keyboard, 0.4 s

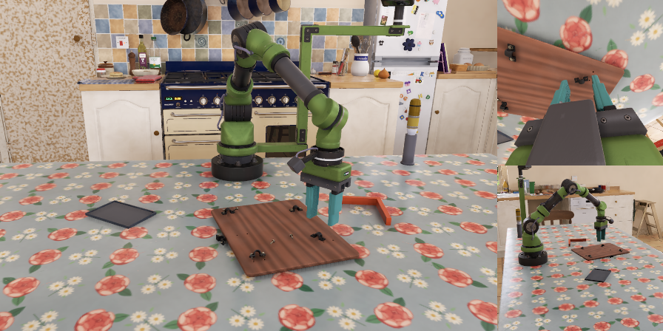R 164 373 807, 0 100 0, 73 0 -68, 44. Camera 433, 0 31 95, 100 -1 0

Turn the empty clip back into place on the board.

> a1 f4 s1
